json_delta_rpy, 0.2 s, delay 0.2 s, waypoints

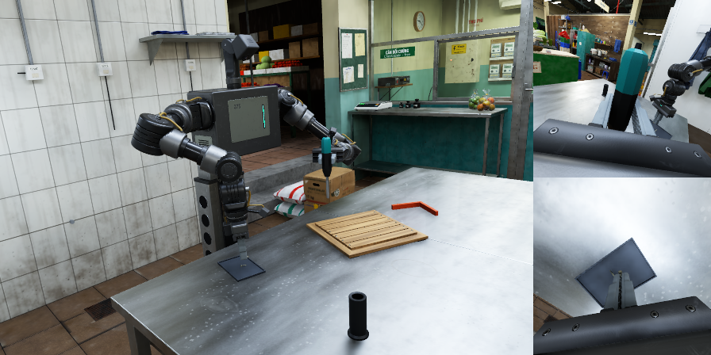R 479 -375 52, 3 5 -100, 81 -58 0, 2. L 525 -6 281, 57 -82 0, -82 -57 0, 32. Base. Camera 1369 -1083 588, -71 66 -25, 69 72 -7

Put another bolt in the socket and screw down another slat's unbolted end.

{"right": {"position": {"x": 10.5, "y": 90.8, "z": 11.3}, "rotation": {"roll": 16.8, "pitch": -9.8, "yaw": 1.0}, "grip": 0.03}, "left": {"position": {"x": 0.1, "y": 0.2, "z": -4.7}, "rotation": {"roll": 0.0, "pitch": -0.1, "yaw": 0.1}, "grip": 0.00}, "base": {"forward": 0.0, "left": 0.0, "turn_left": 0.1}}
